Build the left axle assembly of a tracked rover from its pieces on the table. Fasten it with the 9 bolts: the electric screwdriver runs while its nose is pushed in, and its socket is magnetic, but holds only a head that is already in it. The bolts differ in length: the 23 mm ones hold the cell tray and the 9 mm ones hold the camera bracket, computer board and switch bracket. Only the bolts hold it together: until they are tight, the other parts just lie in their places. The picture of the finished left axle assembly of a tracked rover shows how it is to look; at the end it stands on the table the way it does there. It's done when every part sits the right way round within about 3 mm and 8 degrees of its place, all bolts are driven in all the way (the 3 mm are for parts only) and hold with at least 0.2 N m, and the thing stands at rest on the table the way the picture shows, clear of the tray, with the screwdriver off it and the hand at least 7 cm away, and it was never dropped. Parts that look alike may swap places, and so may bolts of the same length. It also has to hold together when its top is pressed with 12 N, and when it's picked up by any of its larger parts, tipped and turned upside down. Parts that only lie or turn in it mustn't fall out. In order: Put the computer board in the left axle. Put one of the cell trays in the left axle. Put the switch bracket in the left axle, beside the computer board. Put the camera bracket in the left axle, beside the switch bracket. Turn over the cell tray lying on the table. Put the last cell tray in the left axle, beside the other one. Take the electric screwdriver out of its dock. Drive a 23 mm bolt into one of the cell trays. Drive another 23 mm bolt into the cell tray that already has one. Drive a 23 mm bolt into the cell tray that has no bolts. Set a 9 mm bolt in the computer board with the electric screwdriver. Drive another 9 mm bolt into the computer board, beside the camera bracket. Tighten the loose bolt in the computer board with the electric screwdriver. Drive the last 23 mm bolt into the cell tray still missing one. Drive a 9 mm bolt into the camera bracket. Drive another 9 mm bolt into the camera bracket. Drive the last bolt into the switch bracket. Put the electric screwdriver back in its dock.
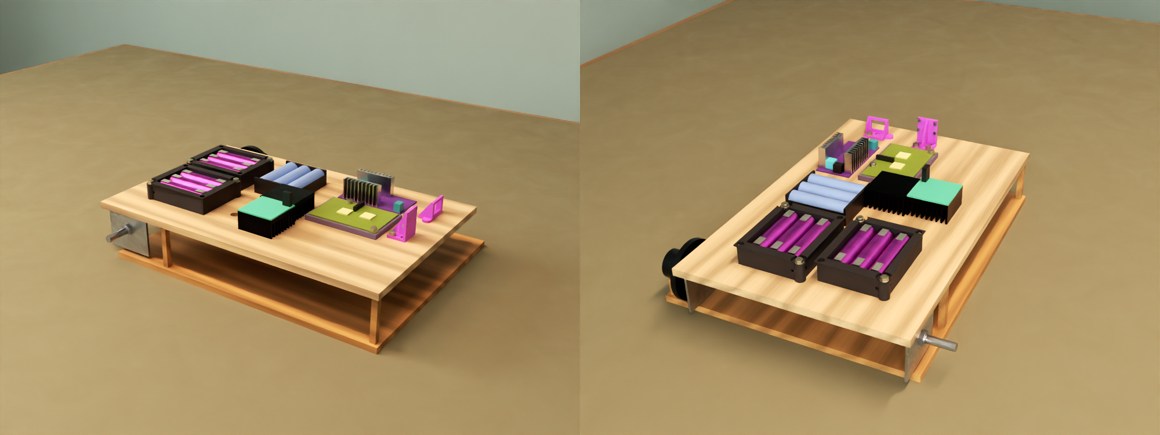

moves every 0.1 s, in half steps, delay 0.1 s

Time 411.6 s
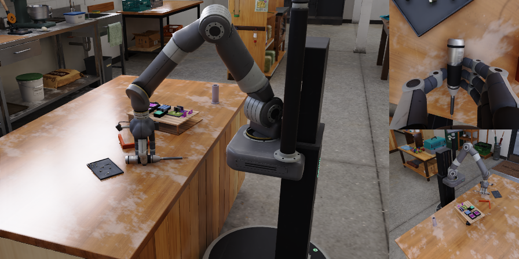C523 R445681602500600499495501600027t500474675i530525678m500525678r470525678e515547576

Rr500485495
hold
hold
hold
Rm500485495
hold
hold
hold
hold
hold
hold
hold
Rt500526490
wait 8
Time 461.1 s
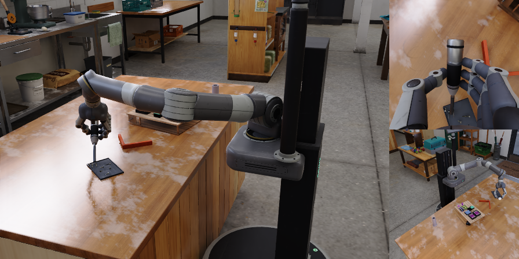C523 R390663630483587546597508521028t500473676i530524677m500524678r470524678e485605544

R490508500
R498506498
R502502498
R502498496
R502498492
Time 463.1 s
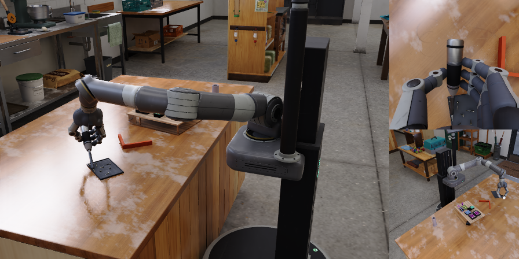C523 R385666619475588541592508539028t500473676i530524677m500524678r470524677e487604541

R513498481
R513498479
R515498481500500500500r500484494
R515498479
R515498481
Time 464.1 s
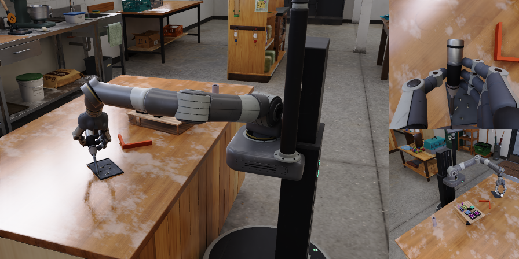C523 R393666608474587541592508539028t500473676i530524677m500524678r470524677e496603532

R509498488
R506498490
R504500496496500498500e498502500
R502506502492500496500
R498512508486500495500
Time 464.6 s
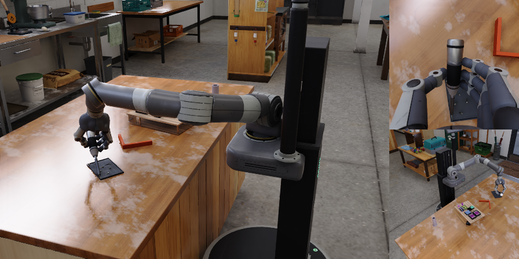C523 R395666606475588540592508538028t500473676i530524677m500524678r470524677e498603530

R495518512482500495500
R496512510488500497500
hold
R502496498498500500500
hold
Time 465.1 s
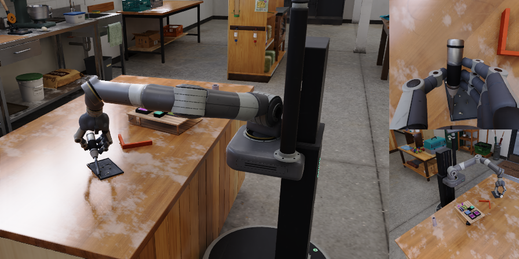C523 R394669608478592531592509538028t500473676i530524677m500524678r470524677e493600536

hold
hold
hold
hold
Ri500486495
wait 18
R500498496
R502498494502498502500
R504498496498496508500
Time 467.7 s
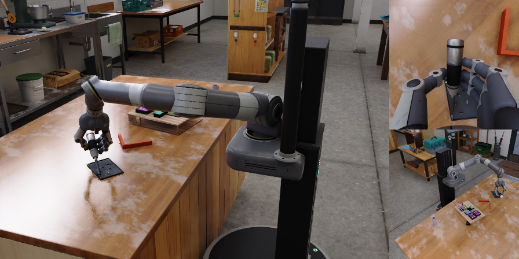C523 R394669608478593531592509538028t500473676i530524677m500524678r470524677e493599536

R504498498495494514500t500526489r500485495
R504500498493492516500
R506498498493492518500
R506500498493492518500
R506500498493492518500
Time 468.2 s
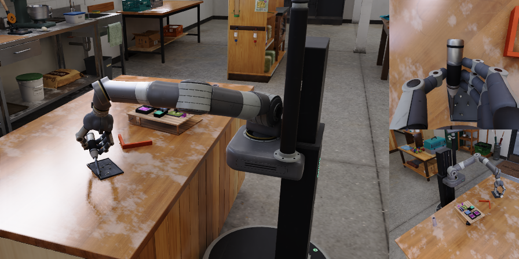C523 R394670608465590526588522542028t500473676i530524677m500524678r470524677e498595533

R506502500493492518500
R506500500493492518500
R506500498493492518500
R506502498493492518500
R506502498493492518500
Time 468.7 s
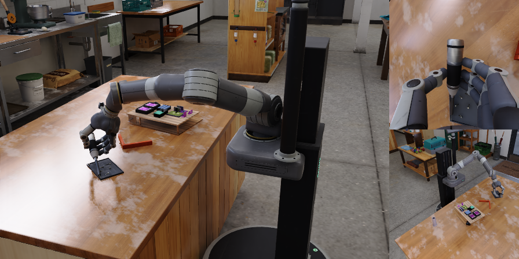C523 R395670608449584517579539546028t500473676i530524677m500524678r470524677e502587534

R504502498493492518500
R504502498493490518500
R506502498493490518500
R506502498493492518500
R506502498493492518500
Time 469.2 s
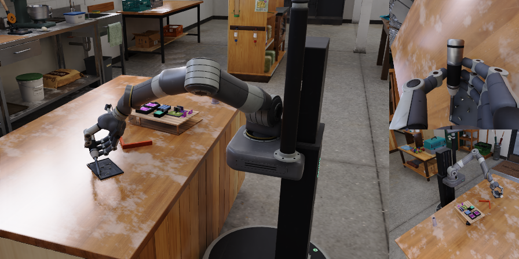C523 R395670608434575507567555549027t500473676i530524677m500524678r470524677e504580537

R504502500493492518500
R504502500493492518500
R504502498493492518500
R504502498493490518500
R504502498493490518500
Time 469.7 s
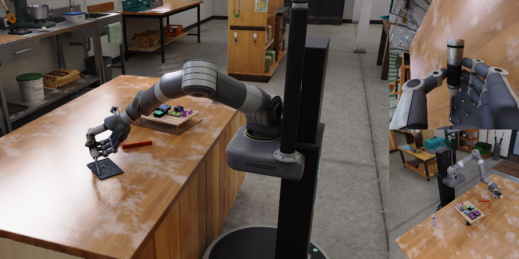C523 R395671609422562498554569549027t500473676i530524677m500524678r470524677e501583538

R504504498493492516500
R502502498494496510500
R502500498498498502500
R500498500504502492500
R496498502505506484500t500526490
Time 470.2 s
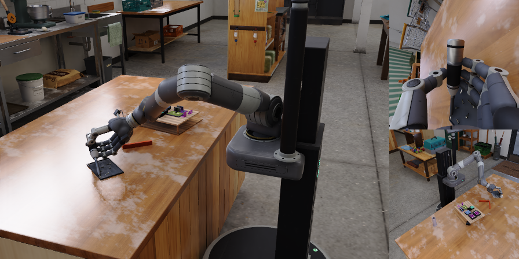C523 R395671609416553492543576549027t500474676i530525677m500524678r470524677e497586540

R496496502507508480500
R498494500509510476500e522482493
R500494498511510475500
R498494498511512475500
R498494498511512475500
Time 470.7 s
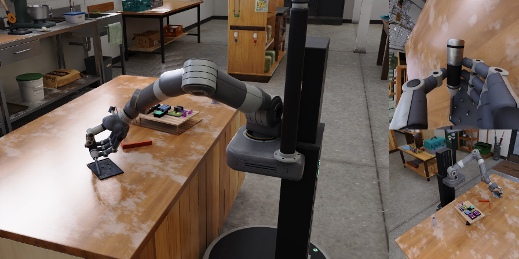C523 R395671609428569502560562549027t500474676i530525677m500524678r470524677e502581539

R498494496511510475500
R498496494509508480500
R500496494507508482500
R500496492507508482500
R498498492507508484500
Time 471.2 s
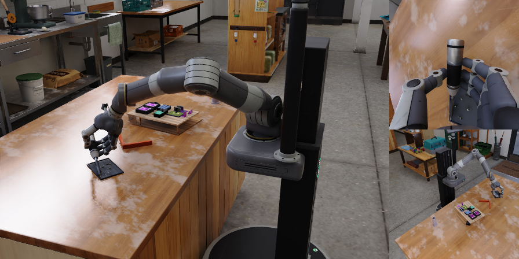C523 R395670608444582514576544548027t500474676i530525677m500524678r470524677e503581537

R498498494507508484500
R500498494507508482500
R500498494505508482500
R498500494505508482500
R500500496507508482500
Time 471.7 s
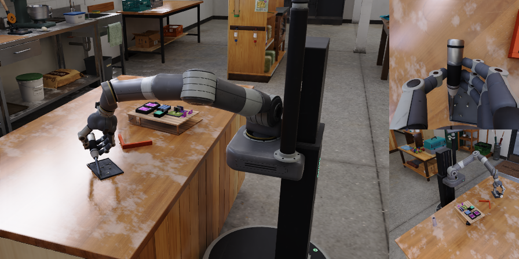C523 R395670608460589523586527544027t500474676i530525677m500524678r470524677e500589535

R498500496507508482500
R498500494505508484500
R498502494503506486500
R500502494502504490500
R500500496
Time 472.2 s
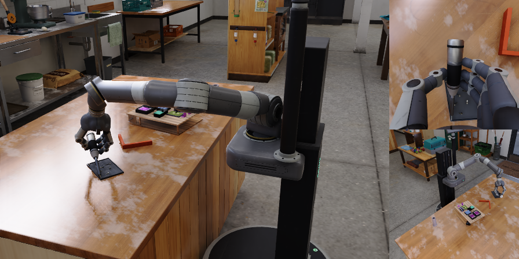C523 R394670607476592531592511539027t500474676i530525677m500524678r470524677e495596536

R500500502
R498496506
R496488510500500500500
R501478512
R510472504504500502500
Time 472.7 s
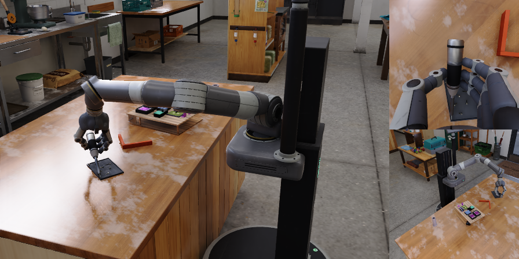C523 R394669609478592532592508538027t500474676i530525677m500524678r470524677e493596538

R520468493510500506500
R525470483514500507500
R527476483516500505500
R518486491512500503500
R508494498
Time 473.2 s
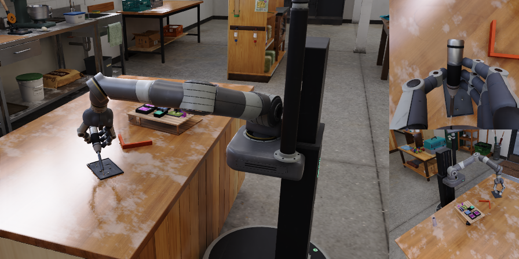C523 R399662607474588540591509540027t500474676i530525677m500524678r470524677e501596530

hold
hold
hold
hold
hold
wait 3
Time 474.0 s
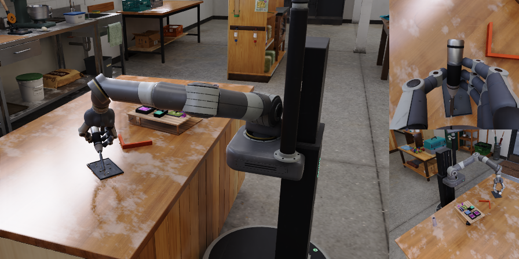C523 R399661607474587542592508539027t500474676i530525677m500524678r470524677e502596529

hold
hold
hold
hold
hold
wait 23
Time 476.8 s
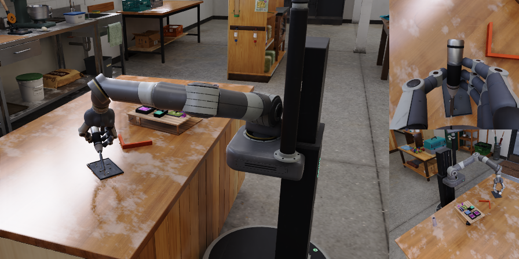C523 R399661607474587542592508539027t500474676i530525677m500524678r470524677e502596529

hold
hold
hold
hold
hold
hold
hold
hold
hold
Rm500485495
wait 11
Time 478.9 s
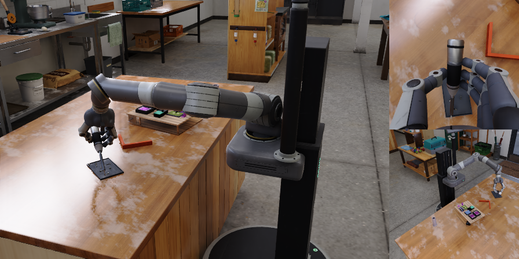C523 R399661607474587542592508539027t500474676i530525677m500524678r470524677e502596529

hold
hold
hold
hold
hold
Ri500485495
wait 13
R500496500
R500494500
R500486502
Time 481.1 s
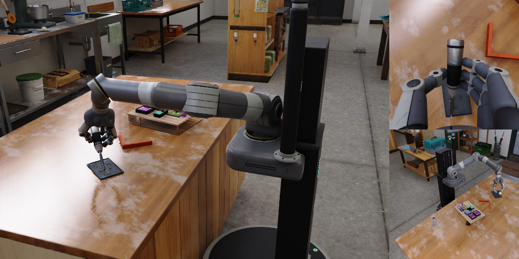C523 R399661607474587542591508539027t500473676i530525677m500524678r470524677e502596529

R500476506500498500500
R497466516502494500500
R489462531504486500500
R484464547506478502500
R483470561506472504500
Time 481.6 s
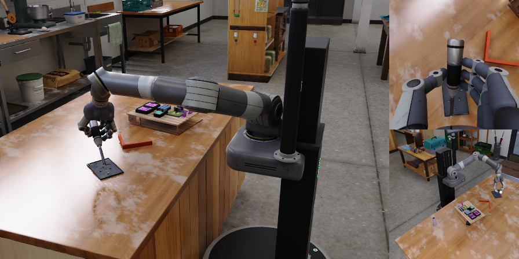C523 R398655610472586542589507545027t500473676i530525677m500524678r470524677e502592531

R483472569508470506500
R483472573508468506500
R487474571508466506500
R491476568508466508500
R493476564508468508500
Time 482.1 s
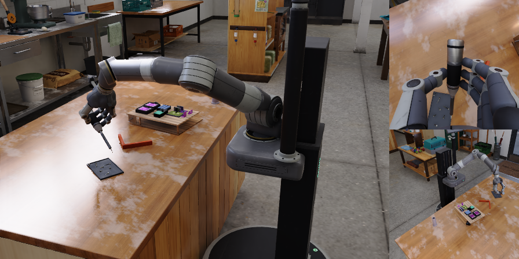C523 R393647629457582538572506569027t500474676i530524677m500524678r470524677e500578543

R497476564508468508500
R501476564508466510500e518424587
R507472562509466514500
R513472557507468514500
R518472551507472516500
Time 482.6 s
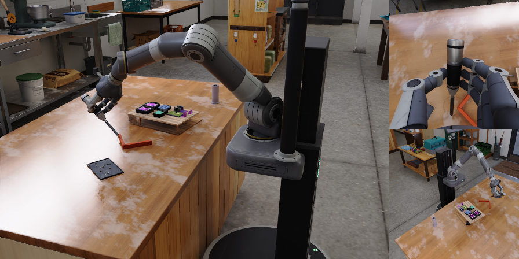C523 R391641647440575528547504588027t500474676i530524677m500524678r470524677e504558566

R520474547507474516500
R522474543505474516500
R522474543505476516500e529474569
R528472549505476518500
R535470552505472522500
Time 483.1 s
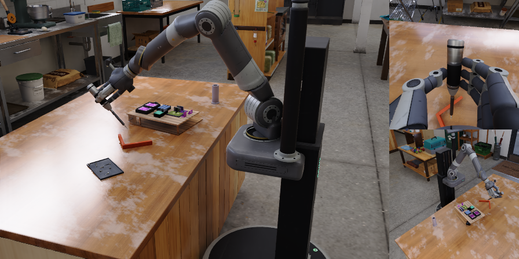C523 R396635660425564516523503597027t500474676i530524677m500524678r470524677e514545591

R539468566503472526500
R542470576501474526500
R546476582501474526500
R546478586499476526500
R549478594497480528500
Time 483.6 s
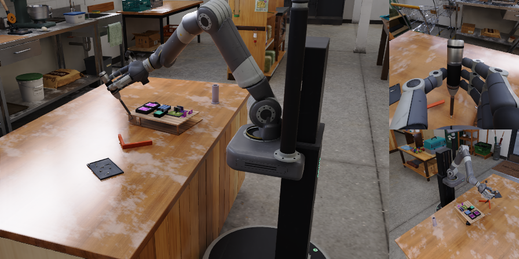C523 R406627678411545498498501600027t500473676i530524677m500524678r470524677e515545608

R551480596495482528500
R553482598495482526500e477550601
R553484600495484526500
R551486600495486526500
R547488598493488526500
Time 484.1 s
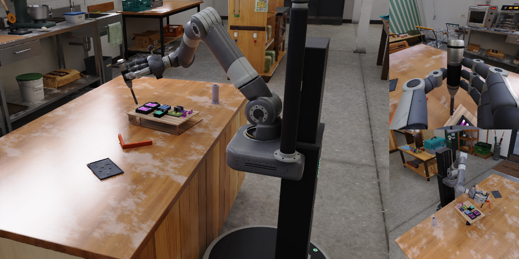C523 R420621704404522481481500598027t500474676i530524677m500524678r470524677e509556634

R544492592493488524500
R540498582495490520500
R531504563495492516500
R520514535496496510500
R509516514e497524518
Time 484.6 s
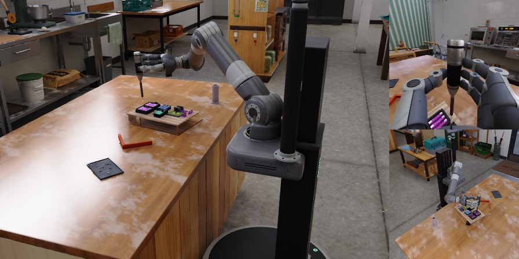C523 R431619727404501470470500596027t500474676i530524677m500524678r470524677e513573660

R502508502
R498504498
R500500500
hold
hold
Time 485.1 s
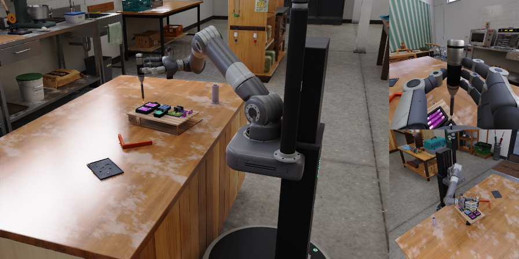C523 R432622729405499470470500595027t500474676i530524677m500524678r470524677e512577662

hold
hold
hold
hold
hold
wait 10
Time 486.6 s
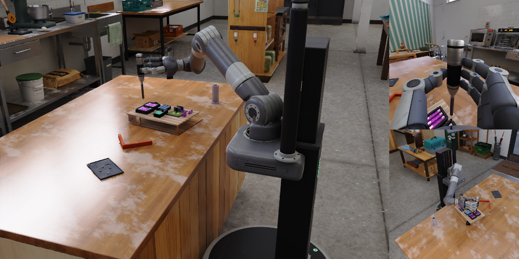C523 R432622729405500470470500595027t500474676i530524677m500524678r470524677e512577662

hold
hold
hold
hold
hold
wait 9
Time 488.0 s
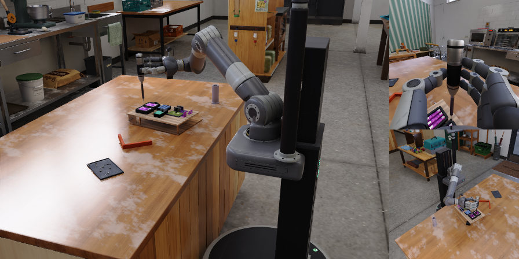C523 R432622729405500470470500595027t500474676i530524677m500524678r470524677e512577662

hold
hold
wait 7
R500500500
R500506500
R498512500
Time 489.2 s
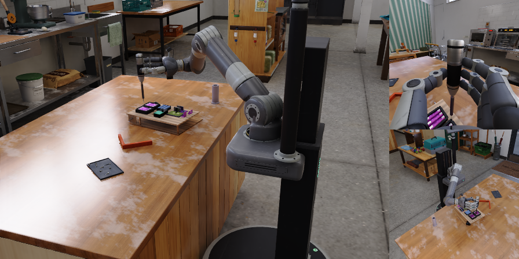C523 R432623729405500470470500595027t500474676i530524677m500524678r470524677e512577662

R498514498
R498514498
R500512500
R500508500
hold
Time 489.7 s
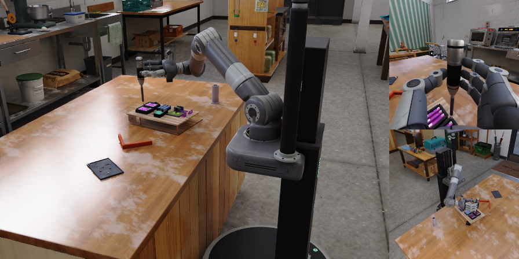C523 R431626729405500470470500595027t500474676i530524677m500524678r470524677e512579663

hold
R500498500
hold
hold
hold
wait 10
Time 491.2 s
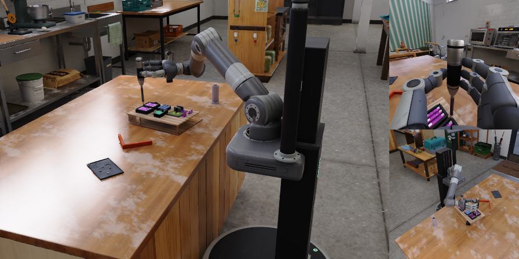C523 R431627729405500470470500595027t500474676i530524677m500524678r470524677e512579663

hold
hold
hold
hold
hold
Rt500525490
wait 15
R500500498
R500504498
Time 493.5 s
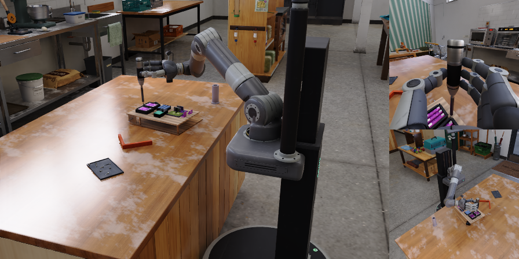C523 R431627729405500470470500595027t500473676i530524677m500524678r470524677e512579663

R500506500
R500506500
R500506498
R500506498
R500506500
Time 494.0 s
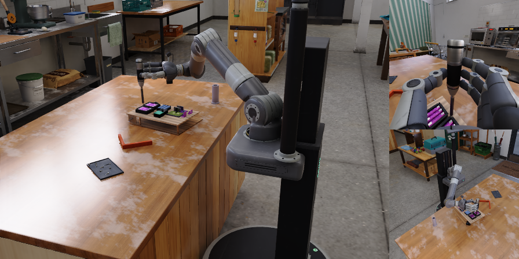C523 R431629729405500470470500595027t500473676i530524677m500524678r470524677e511580664

R500504500
R500502500
hold
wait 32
R500502498
hold
